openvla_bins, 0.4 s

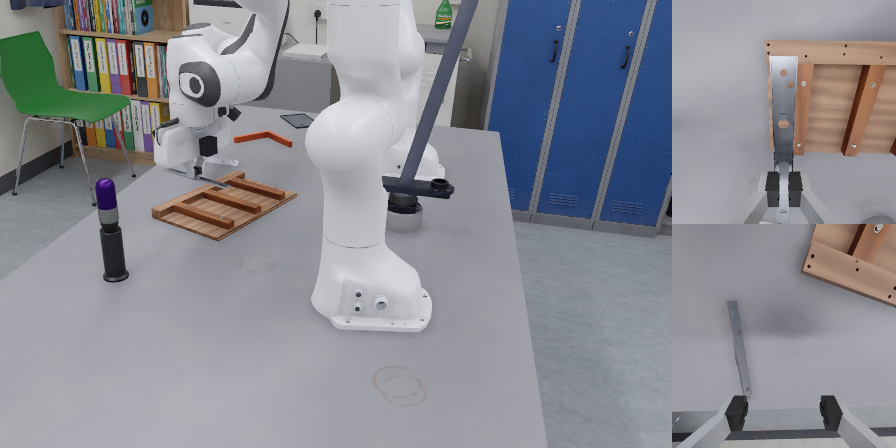R -361 -243 1657, -5 90 44, -23 41 -88, 60. L -306 -117 1334, -4 90 42, 50 -35 79, 7. Camera 632, 5 -90 -44

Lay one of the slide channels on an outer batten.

128 128 128 128 128 128 193 126 156 165 128 129 129 0
